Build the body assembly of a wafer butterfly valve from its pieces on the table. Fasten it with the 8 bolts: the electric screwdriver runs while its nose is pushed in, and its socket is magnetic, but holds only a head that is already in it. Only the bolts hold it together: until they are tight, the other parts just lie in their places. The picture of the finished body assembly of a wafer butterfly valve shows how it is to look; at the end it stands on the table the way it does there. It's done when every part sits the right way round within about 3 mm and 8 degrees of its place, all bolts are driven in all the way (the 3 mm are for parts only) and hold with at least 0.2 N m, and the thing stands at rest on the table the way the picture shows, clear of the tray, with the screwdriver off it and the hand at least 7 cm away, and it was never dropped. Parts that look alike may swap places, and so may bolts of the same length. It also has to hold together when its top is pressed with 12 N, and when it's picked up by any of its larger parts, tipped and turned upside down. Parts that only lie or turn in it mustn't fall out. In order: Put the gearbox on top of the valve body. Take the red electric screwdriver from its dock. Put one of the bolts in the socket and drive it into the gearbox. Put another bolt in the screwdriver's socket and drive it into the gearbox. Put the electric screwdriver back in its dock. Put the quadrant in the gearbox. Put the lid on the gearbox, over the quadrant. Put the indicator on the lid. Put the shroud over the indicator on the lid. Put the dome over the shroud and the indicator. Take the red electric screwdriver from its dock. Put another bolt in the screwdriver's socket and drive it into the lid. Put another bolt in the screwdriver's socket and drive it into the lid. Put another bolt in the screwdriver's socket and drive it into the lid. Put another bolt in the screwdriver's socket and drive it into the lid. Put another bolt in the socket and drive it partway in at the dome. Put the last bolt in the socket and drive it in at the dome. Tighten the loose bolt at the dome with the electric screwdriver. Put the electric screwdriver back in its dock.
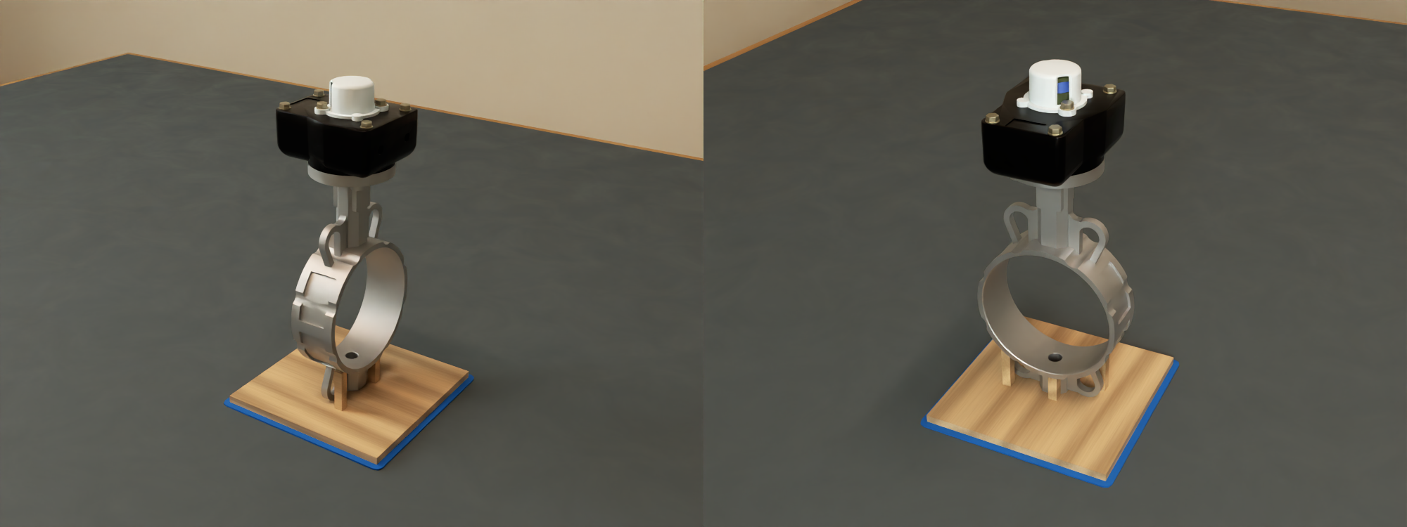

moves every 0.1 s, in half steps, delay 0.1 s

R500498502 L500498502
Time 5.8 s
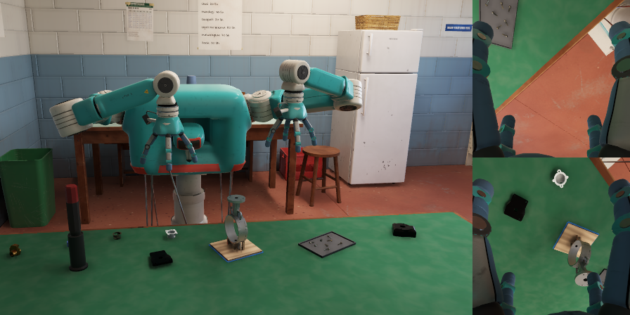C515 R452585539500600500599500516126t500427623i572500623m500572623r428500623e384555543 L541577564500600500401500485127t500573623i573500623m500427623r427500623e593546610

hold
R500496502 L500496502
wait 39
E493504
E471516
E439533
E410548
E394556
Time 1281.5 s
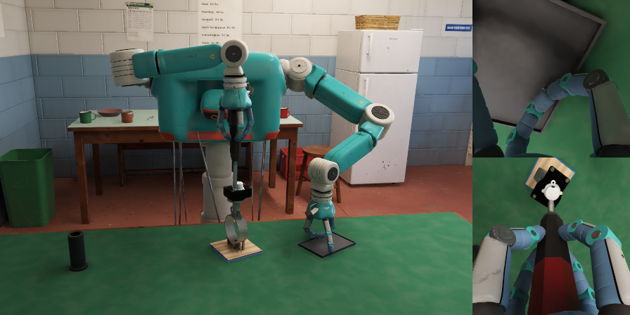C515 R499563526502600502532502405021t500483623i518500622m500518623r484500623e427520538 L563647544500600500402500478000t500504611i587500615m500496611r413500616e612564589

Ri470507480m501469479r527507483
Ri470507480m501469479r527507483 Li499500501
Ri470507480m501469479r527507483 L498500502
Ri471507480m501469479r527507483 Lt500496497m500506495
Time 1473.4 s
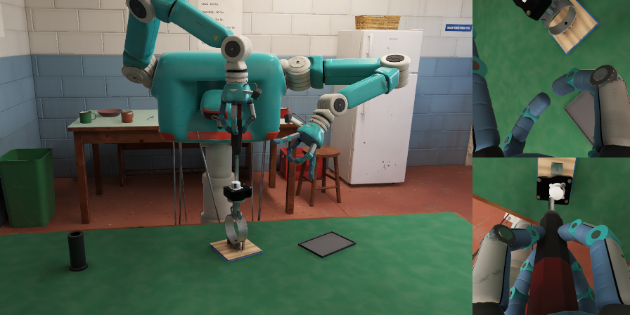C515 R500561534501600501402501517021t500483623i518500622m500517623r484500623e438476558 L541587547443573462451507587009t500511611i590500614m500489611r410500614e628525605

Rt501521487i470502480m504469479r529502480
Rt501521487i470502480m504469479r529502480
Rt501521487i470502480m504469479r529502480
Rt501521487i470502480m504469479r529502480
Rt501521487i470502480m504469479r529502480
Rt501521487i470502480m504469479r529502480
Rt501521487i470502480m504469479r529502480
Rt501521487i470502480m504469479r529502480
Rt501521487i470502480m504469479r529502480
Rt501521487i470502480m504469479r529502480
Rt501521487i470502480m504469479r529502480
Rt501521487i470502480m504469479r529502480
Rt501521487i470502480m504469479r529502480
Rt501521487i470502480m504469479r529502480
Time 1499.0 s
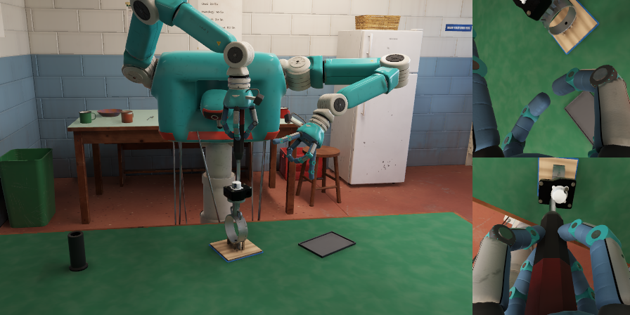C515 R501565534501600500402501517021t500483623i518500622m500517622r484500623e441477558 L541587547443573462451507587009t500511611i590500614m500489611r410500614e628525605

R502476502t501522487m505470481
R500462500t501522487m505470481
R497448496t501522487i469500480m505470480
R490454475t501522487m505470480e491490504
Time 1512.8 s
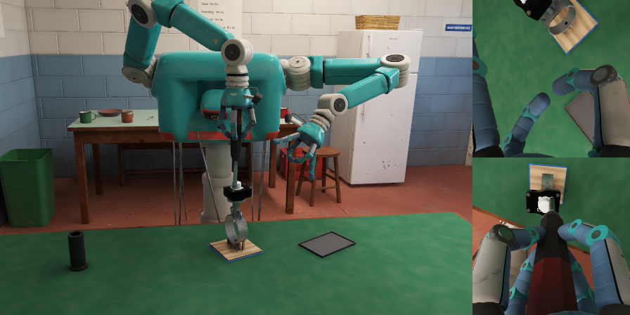C515 R499563526500600499402500517021t500483623i518500622m500517623r484500623e440480556 L541587547443573462451507587009t500511611i590500614m500489611r410500614e628525605

R498506500t501521487m505470480
R498506500t501521487m505470480
R496506503t501521487m505470480
R496506503t501521487m505470480
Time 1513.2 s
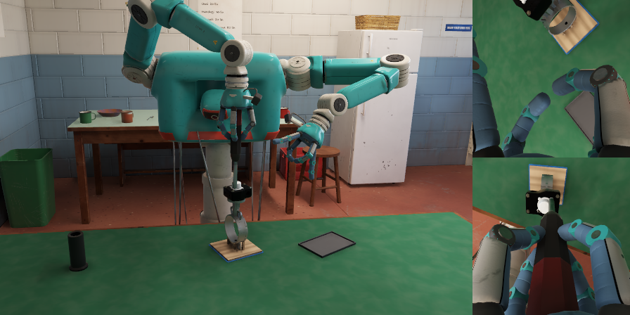C515 R499563526500600499401500517021t500483622i518500622m500517622r484500623e440480555 L541587547443573462451507587009t500511611i590500614m500489611r410500614e628525605

R498506502t501521487m505470480
R498508500t501521487m505470480
Rt501521487m505470480
Rt501521487m505470480
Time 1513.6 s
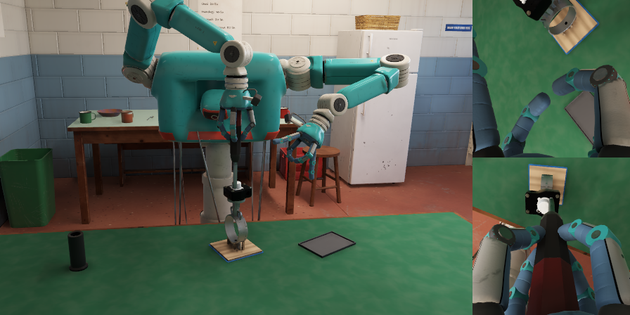C515 R499564526500600499402500517021t500483622i518500622m500518622r484500623e440480555 L541587547443573462451507587009t500511611i590500614m500489611r410500614e628525605

R498506502t501521487m505470480
Rt501521487m505470480
Rt501521487m505470480
Rt501521487m505470480
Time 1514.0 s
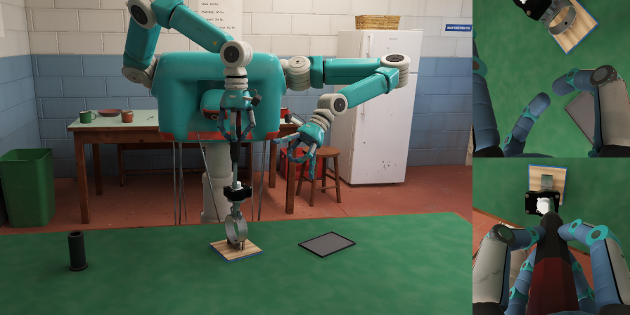C515 R499564526500600498402501517021t500483622i518500622m500518622r484500623e440480555 L541587547443573462451507587009t500511611i590500614m500489611r410500614e628525605

R498506502t501521487m505470480
Rt501521487m505470480e481526475
Rt501521487m505470480
Rt501521487i471500481m505470480
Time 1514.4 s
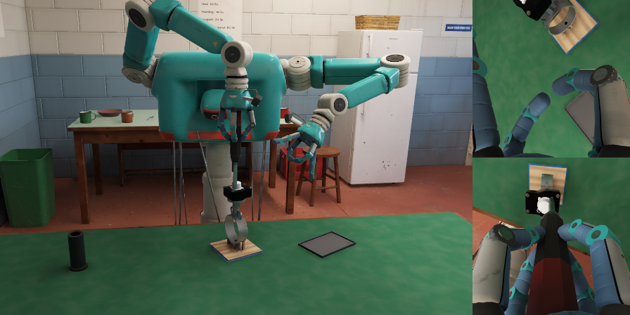C515 R499564526500600499402500517021t500483622i518500622m500518622r484500623e437483552 L541587547443573462451507587009t500511611i590500614m500489611r410500614e628525605

Rt501521488m505470480
R501506504t501521487i470500480m505470480
Rt501521487m505470480
Rt501521487m505470480
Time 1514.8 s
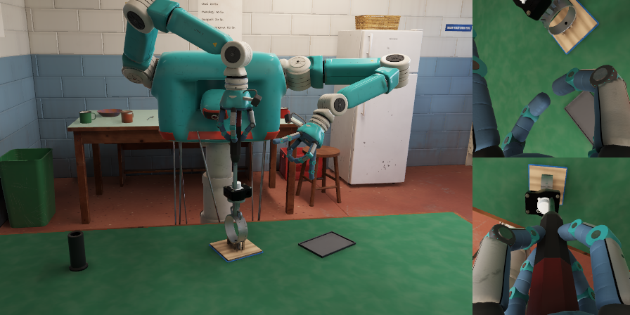C515 R499564526500600499402500517021t500483622i518500622m500518622r484500623e437483552 L541587547443573462451507587009t500511611i590500614m500489611r410500614e628525605

Rt501521488i471500481m505470480
Rt501521488m505470480
Rt501521487i470500480m505470480
R498506502t501521487m505470480
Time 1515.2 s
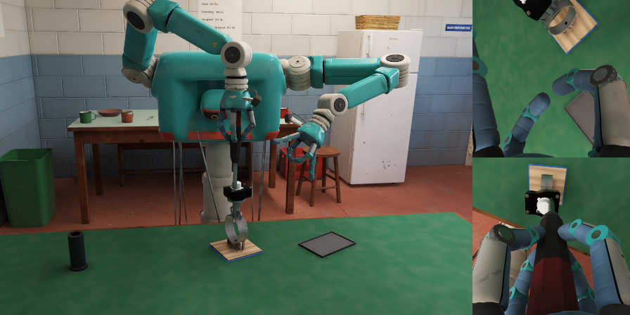C515 R499564526500600499401500517021t500483622i518500622m500518623r484500623e437483552 L541587547443573462451507587009t500511611i590500614m500489611r410500614e628525605

Rt501521488i470500481m505470480
Rt501521488m505470480
Rt501521488m505470480
Rt501521487m505470480
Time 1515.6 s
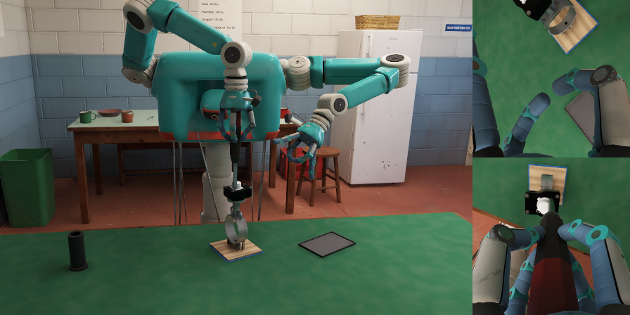C515 R499564526500600499401500517021t500483622i518500622m500518622r484500623e437483552 L541587547443573462451507587009t500511611i590500614m500489611r410500614e628525605

Rt501521487m505470480
Rt501521487m505470480
Rt501521487m505470480
Rt501521487m505470480
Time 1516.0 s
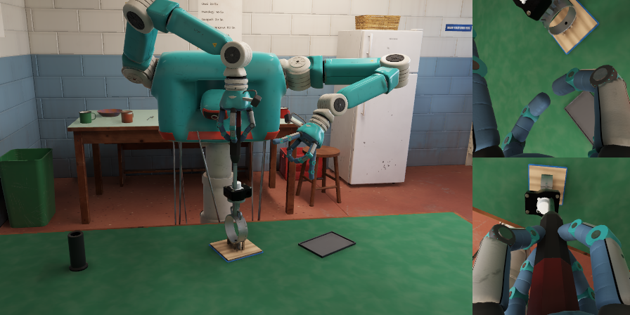C515 R499564526500600499402500517021t500483622i518500622m500518622r484500623e437483552 L541587547443573462451507587009t500511611i590500614m500489611r410500614e628525605

Rt501521487m505470480
Rt501521487m505470480
Rt501521487m505470480
Rt501521488m505470481
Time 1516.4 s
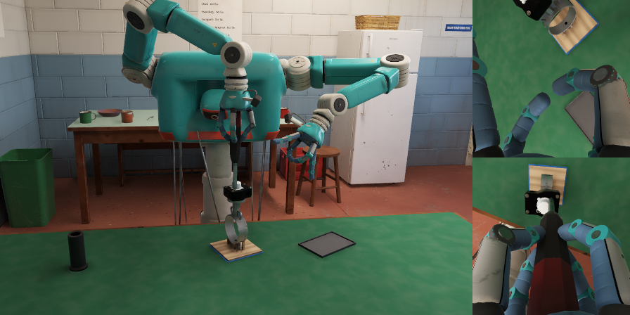C515 R499564526500600499402500517021t500483622i518500622m500518622r484500623e437483552 L541587547443573462451507587009t500511611i590500614m500489611r410500614e628525605

Rt501521488m505470481
Rt501521487m505470480
Rt501521487m505470480
Rt501521487m505470480
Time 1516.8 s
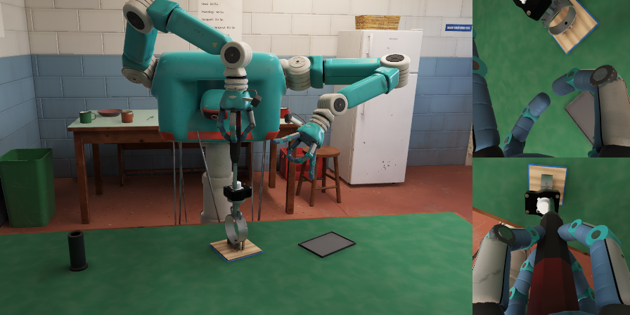C515 R499564526500600499402500517021t500483622i518500622m500518622r484500623e437483552 L541587547443573462451507587009t500511611i590500614m500489611r410500614e628525605

Rt501521487m505470480
Rt501521487m505470480
Rt501521487m505470480
Rt501521487m505470480
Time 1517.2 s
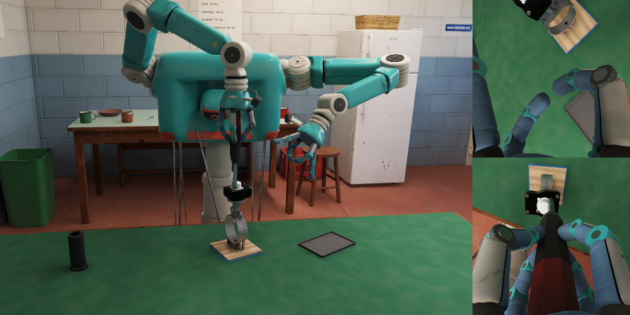C515 R499564526500600499402500517021t500483622i518500622m500518622r484500623e437483552 L541587547443573462451507587009t500511611i590500614m500489611r410500614e628525605

Rt501521487m505470480
Rt501521487m505470480
Rt501521487m505470480
Rt501521487m505470480
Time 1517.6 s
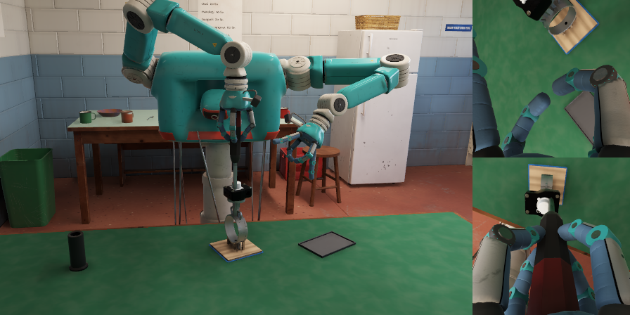C515 R499564526500600499402500517021t500483622i518500622m500518622r484500623e437483552 L541587547443573462451507587009t500511611i590500614m500489611r410500614e628525605

Rt501521487m505470480
Rt501521488m505470481
Rt501521487m505470480
Rt501521488m505470480
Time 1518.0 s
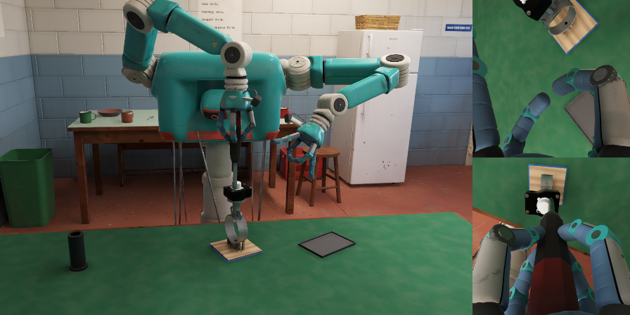C515 R499564526500600499402500517021t500483622i518500622m500518623r484500623e437483552 L541587547443573462451507587009t500511611i590500614m500489611r410500614e628525605

Rt501521488m505470480
Rt501521488i470500480m505470480r529500481
Rt501521487m505470480
Rt501521487m505470480
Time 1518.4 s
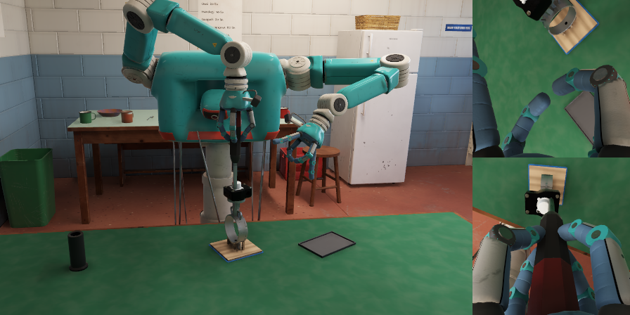C515 R499564526500600499402500517021t500483622i518500622m500518622r484500623e437483552 L541587547443573462451507587009t500511611i590500614m500489611r410500614e628525605

Rt501521488m505470480
Rt501521488m505470480
Rt501521488m505470480
Rt501521488m505470480
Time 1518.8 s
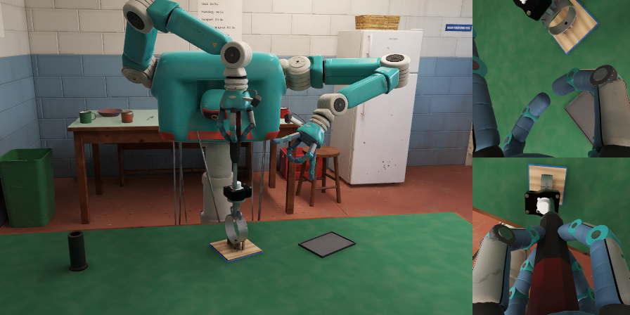C515 R499564526500600499402500517021t500483622i518500622m500518622r484500623e437483552 L541587547443573462451507587009t500511611i590500614m500489611r410500614e628525605

Rt501521488m505470480
Rt501521488m505470480
Rt501521488m505470480
Rt501521487m505470480
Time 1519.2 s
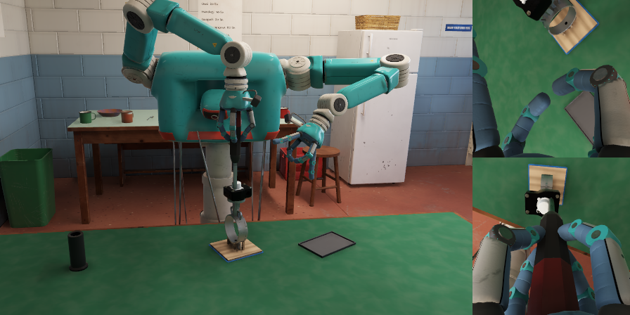C515 R499564526500600499402501517021t500483623i518500622m500518622r484500623e437483552 L541587547443573462451507587009t500511611i590500614m500489611r410500614e628525605

Rt501521487m505470480
Rt501521488m505470480
Rt501521488m505470480
Rt501521488m505470480
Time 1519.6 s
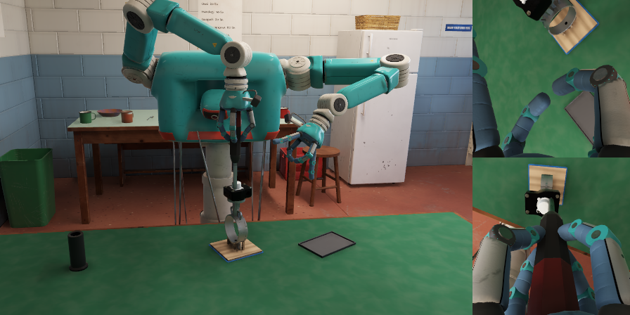C515 R499564526500600499402501517021t500483623i518500622m500518622r484500623e437483552 L541587547443573462451507587009t500511611i590500614m500489611r410500614e628525605

Rt501521488m505470480
Rt501521487m505470480
Rt501521487m505470480
Rt501521488m505470480
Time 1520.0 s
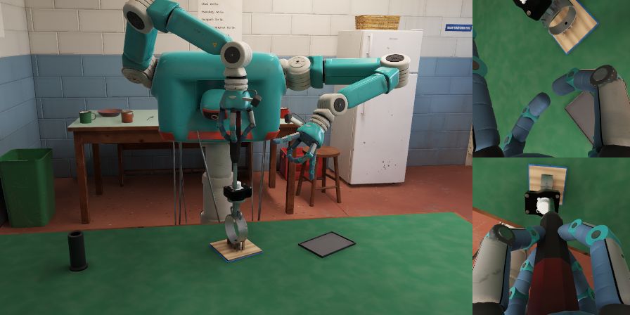C515 R499564526500600499402501517021t500483622i518500622m500518622r484500623e437483552 L541587547443573462451507587009t500511611i590500614m500489611r410500614e628525605

Rt501521488m505470480
Rt501521488m505470480
Rt501521488m505470481
Rt501521488m505470481
Rt501521488m505470480
Rt501521488m505470480
Rt501521488m505470480
Rt501521487m505470480
Rt501521487m505470480
Rt501521488m505470481
Rt501521488m505470481
R500504502t501521488m505470480
R501490504t501521488m505470480
R501474504t501521488m505470480
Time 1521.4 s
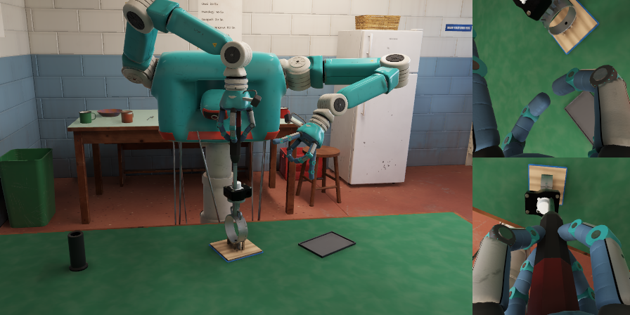C515 R499564526500600499402500517021t500483623i518500622m500518623r484500623e437483552 L541587547443573462451507587009t500511611i590500614m500489611r410500614e628525605

R501460504t501521487m505470480
R498446500t501521487i469500479m505470480
R471456495500498500500t501521487m505470480
R438474484500496500500t501521487m505470480
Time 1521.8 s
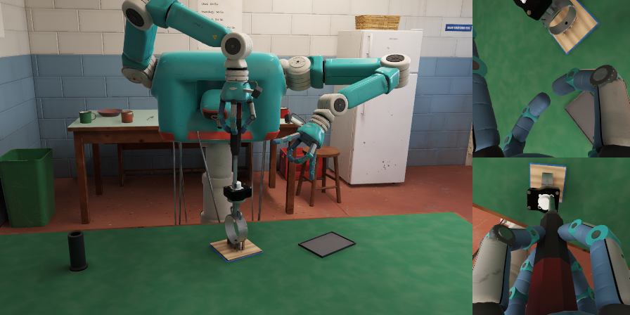C515 R499558526500600499402500517021t500483623i518500622m500517623r483500623e436480554 L541587547443573462451507587009t500511611i590500614m500489611r410500614e628525605

R413496477500494500500t501521487m505470480e428486494
R400514477500492500500t501521487m505470480
R397518482500492500500t501521487m505470480
R398516486500494500500t501521487m505470480e417500500
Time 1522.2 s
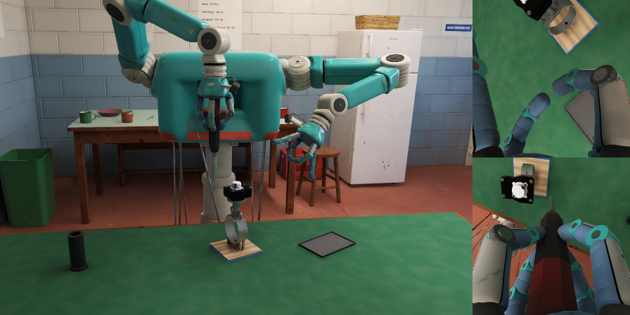C515 R482557522500600499401500513021t500483623i518500622m500517623r483500623e421478552 L541587547443573462451507587009t500511611i590500614m500489611r410500614e628525605

R398516486500494500500t501521487m505470480
R402516483500492500500t501521487m505470480
R400518477500492500500t501521487m505470480e426512505
R400520475502492500500t501521487m505470480
